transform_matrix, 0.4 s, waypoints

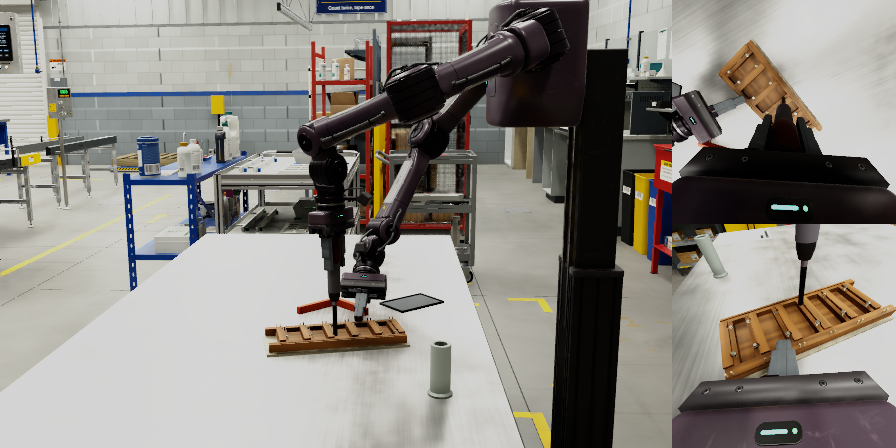R 437 73 801, 8 85 -51, 100 -9 1, 0. L 484 179 955, -6 3 -100, 50 87 0, 34. Base. Camera 343 1708 1336, 9 -98 -19, -100 -9 -1
right matrix: 0.035 0.996 0.083 0.437 0.513 -0.089 0.854 0.073 0.858 0.013 -0.514 0.801; gripper: 0.000
left matrix: -0.866 0.497 -0.056 0.484 0.496 0.868 0.031 0.179 0.064 -0.001 -0.998 0.955; gripper: 0.034
base: 0.000 0.000 0.000

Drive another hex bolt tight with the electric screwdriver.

right matrix: 0.040 0.996 0.081 0.436 0.525 -0.090 0.846 0.072 0.850 0.009 -0.527 0.795
left matrix: -0.865 0.498 -0.055 0.492 0.497 0.867 0.034 0.182 0.065 0.002 -0.998 0.971; gripper: 0.000
